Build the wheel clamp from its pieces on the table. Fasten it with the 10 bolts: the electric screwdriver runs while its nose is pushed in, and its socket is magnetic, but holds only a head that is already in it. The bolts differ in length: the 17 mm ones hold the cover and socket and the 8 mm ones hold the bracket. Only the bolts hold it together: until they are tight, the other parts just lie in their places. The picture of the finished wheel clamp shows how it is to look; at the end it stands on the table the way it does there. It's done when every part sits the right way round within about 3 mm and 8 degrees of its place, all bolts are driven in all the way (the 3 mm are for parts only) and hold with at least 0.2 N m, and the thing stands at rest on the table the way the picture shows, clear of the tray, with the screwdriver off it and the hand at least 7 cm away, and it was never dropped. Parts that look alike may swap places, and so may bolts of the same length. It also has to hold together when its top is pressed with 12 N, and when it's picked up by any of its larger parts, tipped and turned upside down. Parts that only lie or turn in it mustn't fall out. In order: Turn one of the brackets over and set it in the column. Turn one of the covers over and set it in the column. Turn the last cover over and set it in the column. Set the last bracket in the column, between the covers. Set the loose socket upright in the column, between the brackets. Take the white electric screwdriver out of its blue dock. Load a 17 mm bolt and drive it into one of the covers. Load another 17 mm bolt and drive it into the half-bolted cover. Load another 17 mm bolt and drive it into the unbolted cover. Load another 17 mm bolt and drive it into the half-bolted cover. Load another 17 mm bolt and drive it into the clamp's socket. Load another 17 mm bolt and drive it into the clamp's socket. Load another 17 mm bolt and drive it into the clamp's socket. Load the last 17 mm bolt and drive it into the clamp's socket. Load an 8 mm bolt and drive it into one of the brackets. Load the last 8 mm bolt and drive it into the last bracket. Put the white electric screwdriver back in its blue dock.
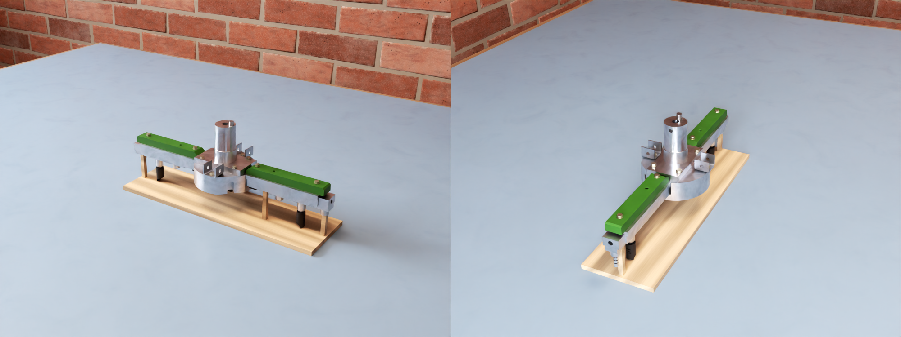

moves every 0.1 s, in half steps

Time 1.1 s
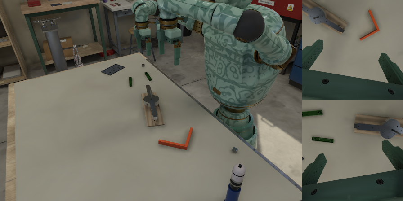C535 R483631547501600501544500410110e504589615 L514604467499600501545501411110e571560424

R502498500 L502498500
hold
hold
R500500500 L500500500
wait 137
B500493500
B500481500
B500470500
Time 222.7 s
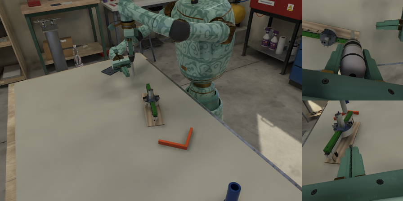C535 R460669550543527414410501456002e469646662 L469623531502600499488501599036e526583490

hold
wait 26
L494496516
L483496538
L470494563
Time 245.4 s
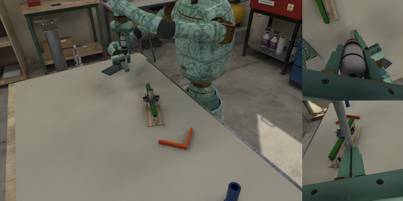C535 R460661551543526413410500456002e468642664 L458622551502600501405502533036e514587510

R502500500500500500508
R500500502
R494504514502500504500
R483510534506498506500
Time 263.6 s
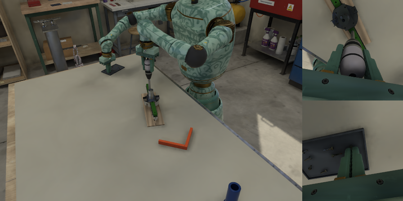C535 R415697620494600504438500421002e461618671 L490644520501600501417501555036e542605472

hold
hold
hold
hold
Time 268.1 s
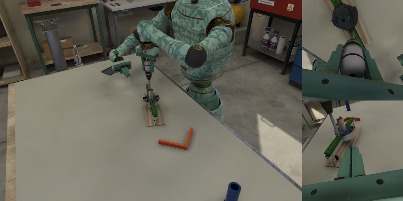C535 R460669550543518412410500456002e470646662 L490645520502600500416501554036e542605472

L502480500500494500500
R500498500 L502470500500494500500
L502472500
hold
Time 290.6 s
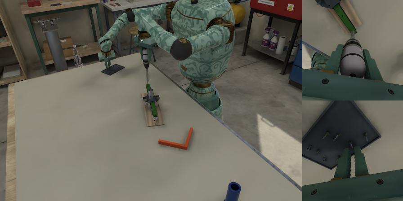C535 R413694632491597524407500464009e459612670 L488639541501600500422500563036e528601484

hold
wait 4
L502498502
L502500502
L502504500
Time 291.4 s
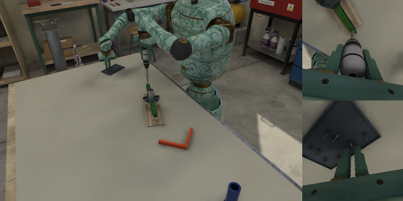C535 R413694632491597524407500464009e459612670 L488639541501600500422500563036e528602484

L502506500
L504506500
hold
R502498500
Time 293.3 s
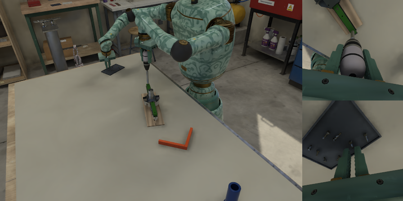C535 R413694632491597524407500464009e459612670 L488641541501600500422500563036e528603483

L502506500
hold
hold
hold
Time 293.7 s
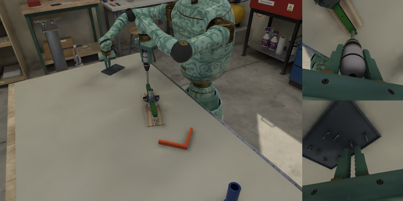C535 R413694632491597524407500464009e459612670 L488642541501600500422500563036e529604483

hold
hold
hold
hold
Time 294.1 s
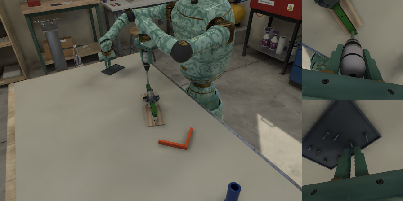C535 R413694632491597524407500464009e459612670 L488642541501600500422500563036e529604483

hold
hold
hold
hold
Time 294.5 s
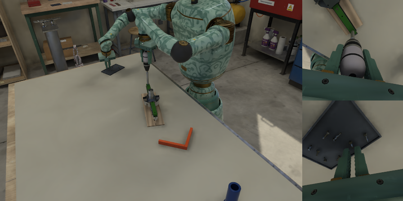C535 R413694632491597524407500464009e459612670 L488642541501600500422500563036e529604483

hold
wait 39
R502502500500498500500 L502500500
R502508498 L502504500
R502514498500496500500 L502508500
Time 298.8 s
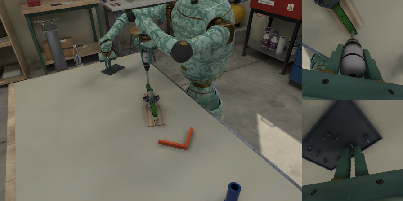C535 R413695632491597524407500463009e459612669 L488643541501600500422500563036e529604483

R500514498 L500510500
R500510500500496500500 L500510500
hold
hold
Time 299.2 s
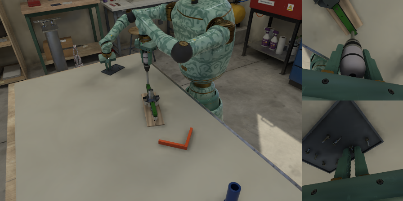C535 R413696632490597524408500461009e459613669 L488643541501600500422500563036e529605483

hold
hold
hold
hold
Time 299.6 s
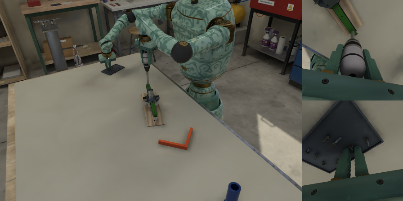C535 R413696632490597524408500461009e459613669 L488643541501600500422500563036e529605483

hold
hold
hold
hold
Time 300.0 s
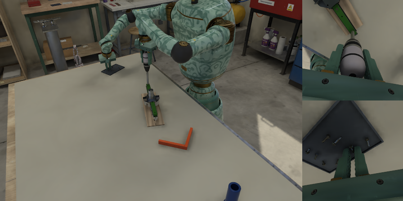C535 R413696632490597524408500461009e459613669 L488643541501600500422500563036e529605483

hold
hold
hold
hold
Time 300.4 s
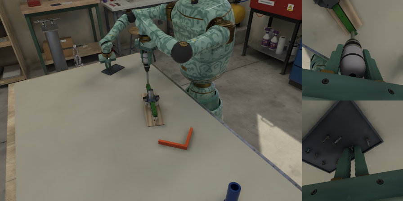C535 R413696632490597524408500461009e459613669 L488643541501600500422500563036e529605483

hold
hold
hold
hold
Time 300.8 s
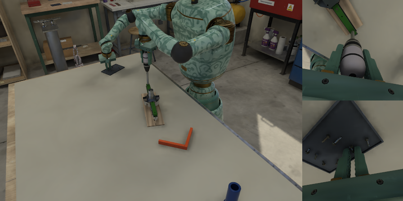C535 R413696632490597524408500461009e459613669 L488644541501600500422500563036e529605483

hold
hold
hold
hold
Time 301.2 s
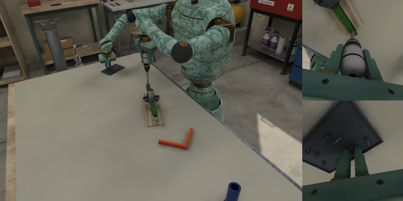C535 R413696632490597524408500461009e459613669 L488644541501600500422500563036e529605483

hold
hold
hold
hold
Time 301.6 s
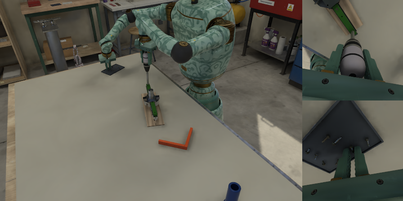C535 R413696632490597524408500461009e459613669 L488644541501600500422500563036e529605483

hold
hold
hold
hold
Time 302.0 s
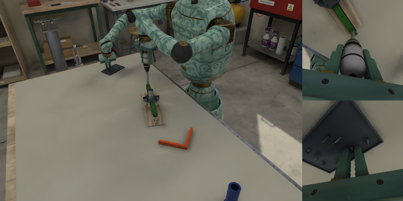C535 R413696632490597524408500461009e459613669 L488644541501600500422500563036e529605483

hold
hold
hold
hold
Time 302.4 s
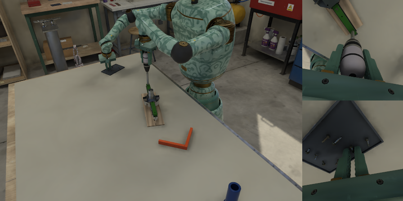C535 R413696632490597524408500461009e459613669 L488644541501600500422500563036e529605483

hold
R502502500500500500497
hold
hold
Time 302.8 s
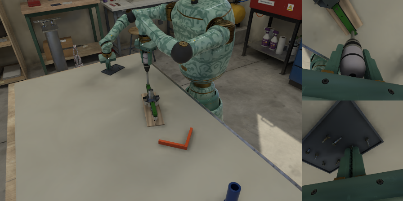C535 R413696632490597524408500461003e459613669 L488644541501600500422500563036e529605483

R500502502
hold
hold
R500502502500500500495
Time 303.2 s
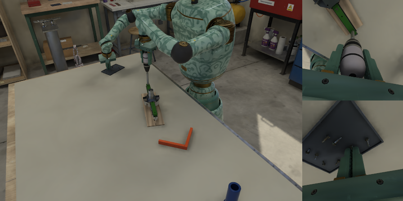C535 R413696632490597524408500461003e459613669 L488644541501600500422500563036e529605483

hold
L500504500
hold
R500502500
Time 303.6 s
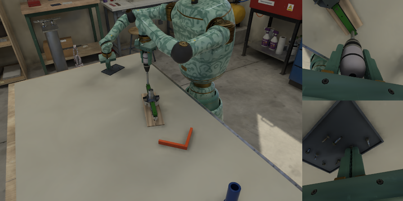C535 R413696632490597524408500461002e459613669 L488644541501600501422500563036e529605483

hold
hold
hold
L500504500
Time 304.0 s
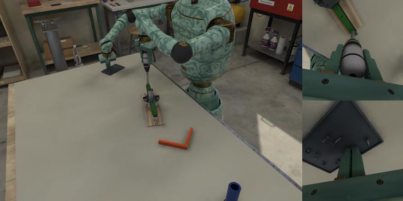C535 R413696632490597524408500461002e459613669 L488644541501600500422500563036e529605483

hold
hold
hold
hold
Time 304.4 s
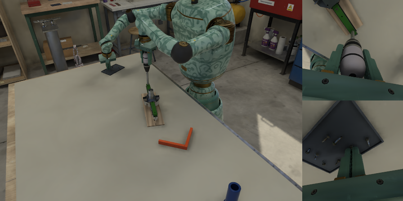C535 R413696632490597524408500461002e459613669 L488644541501600500422500563036e529605483

hold
hold
hold
hold
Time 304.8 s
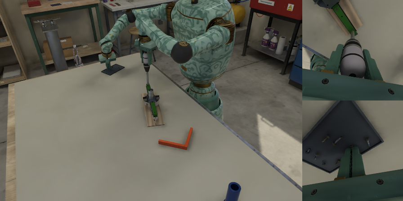C535 R413696632490597524408500461002e459613669 L488644541501600500422500563036e529605483

hold
R500486500 L502506500
R502464496498500500500 L502510498
R517452472488500494500
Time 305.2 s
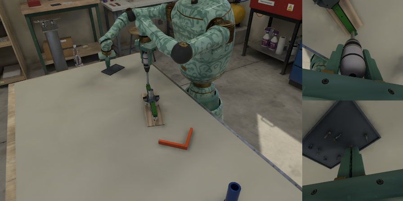C535 R414692631490597522408500461002e459611670 L488644541501600501422500563036e529605483

R536456441472500485500
R548466419463500479500
R555474406455498477500
R559478396451498477500
